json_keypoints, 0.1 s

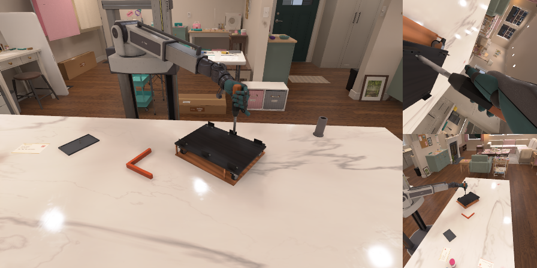R 635 607 221, 94 -18 -28, 17 98 -7, 0, tips 65 96 79, 21 41 86, 5 33 78, -11 31 73, -28 39 72. Base. Camera 1411 545 573, -85 -8 -52, -9 100 -1
{"arm": {"points": [522.2, 629.4, 254.3, 633.6, 597.6, 221.2, 637.0, 617.2, 219.9], "thumb": [65.4, 95.6, 78.6], "index": [21.0, 41.0, 86.3], "middle": [4.9, 32.8, 78.2], "ring": [-11.0, 31.1, 72.7], "little": [-27.9, 38.8, 71.5]}, "base": [0.0, 0.0, 0.000]}

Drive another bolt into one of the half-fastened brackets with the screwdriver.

{"arm": {"points": [522.4, 629.2, 249.1, 633.6, 597.4, 215.7, 637.0, 617.1, 214.4], "thumb": [64.2, 95.5, 79.8], "index": [21.1, 39.2, 80.7], "middle": [5.1, 32.7, 71.2], "ring": [-10.9, 31.0, 68.2], "little": [-27.9, 38.3, 69.1]}}
